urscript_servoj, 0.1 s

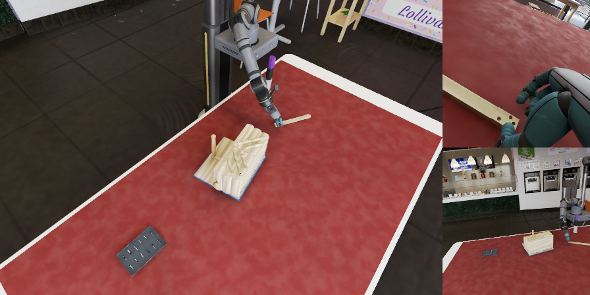R joints 69 72 40 65 -4 24 -23, 542 -349 21, 17 33 -93, 88 -48 -1, 18, tips 14 18 91, 14 61 92, 6 36 63. Torso joints 518. Base. Camera 908 -1204 946, -40 47 -79, 75 66 1
servoj([1.1980, 1.2482, 0.6895, 1.1402, -0.0737, 0.4118, -0.3933])
rq_move(198)
set_thumb([0.014, 0.018, 0.091])
set_index([0.014, 0.061, 0.092])
set_middle([0.006, 0.036, 0.063])
set_torso([0.518])
set_base([0.000, 0.000, 0.0000])

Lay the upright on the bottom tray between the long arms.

servoj([1.2004, 1.2761, 0.6954, 1.1356, -0.0769, 0.3892, -0.4124])
